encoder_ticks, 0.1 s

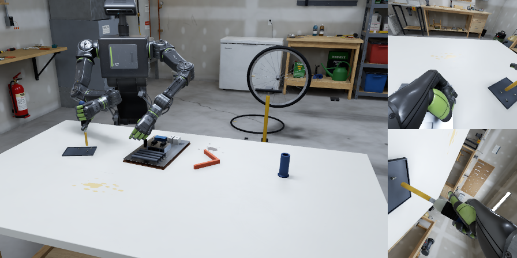R joints 48 3 -56 72 -39 -103 1, 587 -182 939, 2 -97 -25, 100 3 -5, 0, tips 65 96 78, 21 30 71, 5 29 61, -11 28 56, -27 37 70. L joints 74 30 -95 58 119 -31 13, 638 96 857, -17 -62 -77, -98 15 10, 0, tips 21 -44 80, 17 -47 124, 6 -44 74, -10 -40 66, -22 -38 60. Torso joints 424. Base. Camera 2142 323 1476, -93 4 -36, 4 100 0
2594,2084,1412,2866,1608,870,2054,0,65,96,78,21,30,71,5,29,61,-11,28,56,-27,37,70,2895,2389,963,2706,3399,1698,2198,0,21,-44,80,17,-47,124,6,-44,74,-10,-40,66,-22,-38,60,424,0,0,2048

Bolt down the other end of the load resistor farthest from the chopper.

2586,2084,1413,2855,1608,883,2068,0,64,96,80,21,30,69,5,31,59,-11,29,53,-27,38,67,2895,2389,962,2707,3399,1698,2198,0,22,-44,80,17,-47,124,6,-43,75,-10,-40,65,-22,-38,60,424,0,0,2048
